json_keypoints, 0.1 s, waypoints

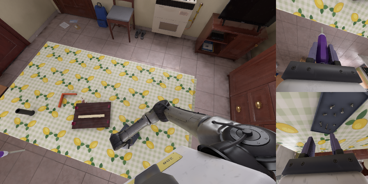R 178 55 71, -21 -31 -93, 82 -57 1, 45. L 455 678 330, 1 -1 -100, -63 -78 0, 29. Base. Camera 209 -27 875, 32 -17 -93, -48 -88 0
{"right": {"points": [202.8, 92.1, 182.2, 151.2, 73.2, 70.6, 205.2, 36.1, 71.2]}, "left": {"points": [454.1, 679.1, 449.5, 439.6, 659.5, 329.5, 470.1, 697.5, 329.5]}, "base": [0.0, 0.0, 0.000]}

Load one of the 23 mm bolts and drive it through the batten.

{"right": {"points": [204.3, 90.9, 181.6, 152.5, 73.5, 69.9, 206.0, 35.8, 70.2]}, "left": {"points": [454.0, 679.3, 450.8, 448.5, 671.1, 330.8, 461.0, 686.7, 330.9]}, "base": [0.4, 0.4, 0.000]}
